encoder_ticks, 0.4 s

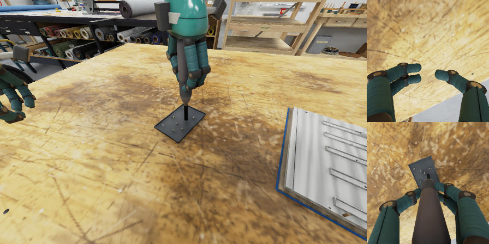R joints 105 19 -91 80 -87 73 33, 446 87 144, 9 0 -100, -64 -76 -6, 21, tips 0 -19 143, 12 20 146, -12 19 146. L joints 45 103 -64 122 -93 60 -97, 300 436 88, -2 1 -100, -66 -75 1, 23, tips 0 21 130, 12 -19 130, -12 -19 130. Torso joints 479. Base. Head 15 45. Camera 187 21 276, 68 18 -71, 26 -97 0
3237,2261,1015,2963,1059,2877,2425,21,0,-19,143,12,20,146,-12,19,146,2564,3215,1320,3433,989,2732,947,23,0,21,130,12,-19,130,-12,-19,130,479,0,0,2048,2220,2561

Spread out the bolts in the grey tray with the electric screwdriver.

3243,2266,1021,2965,1064,2883,2423,7,0,4,133,12,-1,137,-12,1,138,2564,3215,1320,3433,988,2732,948,23,0,21,130,12,-20,130,-12,-19,130,480,0,0,2048,2218,2560
